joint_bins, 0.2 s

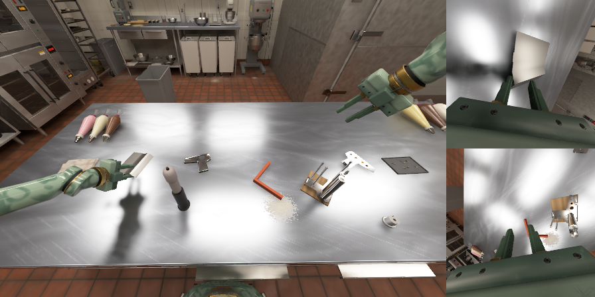R joints 120 67 -104 86 -94 84 36, 567 -389 310, 33 32 -89, -60 -65 -46, 30. L joints 62 72 -88 93 -136 17 118, 543 411 32, 67 -20 -71, 68 -20 70, 34. Torso joints 298. Base. Head 0 46. Camera 162 0 574, 69 0 -72, 0 -100 0

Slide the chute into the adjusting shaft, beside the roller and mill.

128 128 128 128 128 128 128 69 134 130 126 131 135 133 120 78 128 128 128 128 128 128
